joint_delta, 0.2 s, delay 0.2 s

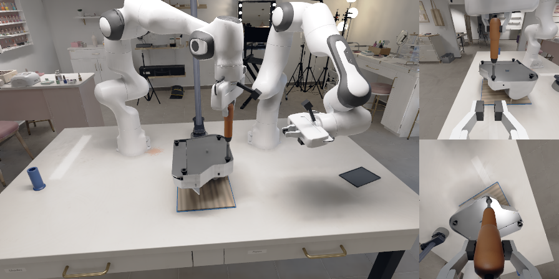R joints 33 11 15 99 -3 70 -11, 482 92 374, 0 1 -100, 87 -50 0, 35. L joints -50 7 32 137 69 93 36, 501 299 289, 0 -99 -11, -100 0 0, 14. Camera 1289 -27 695, -88 6 -47, 7 100 -2

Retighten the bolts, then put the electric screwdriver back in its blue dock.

R500500500503499497501490
